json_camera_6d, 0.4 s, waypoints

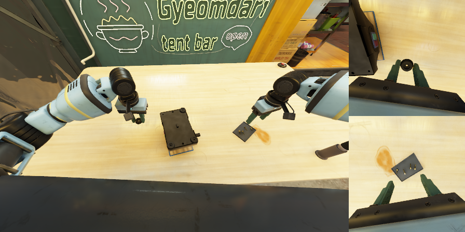R 393 15 560, 1 60 80, -95 25 -18, 71. L -167 18 538, 0 61 79, -100 -3 2, 34. Base. Camera 574, 0 -60 -80
{"right": {"position": [0.393, 0.015, 0.560], "rotation": [0.307, 0.758, -0.575, -0.952, 0.249, -0.180], "gripper": 0.071}, "left": {"position": [-0.167, 0.018, 0.538], "rotation": [-0.035, 0.794, -0.607, -0.999, -0.029, 0.020], "gripper": 0.034}, "base": [0.000, 0.000, 0.000]}

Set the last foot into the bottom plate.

{"right": {"position": [0.393, 0.015, 0.560], "rotation": [0.307, 0.759, -0.574, -0.952, 0.249, -0.181], "gripper": 0.071}, "left": {"position": [-0.086, -0.026, 0.551], "rotation": [-0.036, 0.799, -0.601, -0.999, -0.028, 0.023], "gripper": 0.030}, "base": [0.000, 0.000, 0.000]}
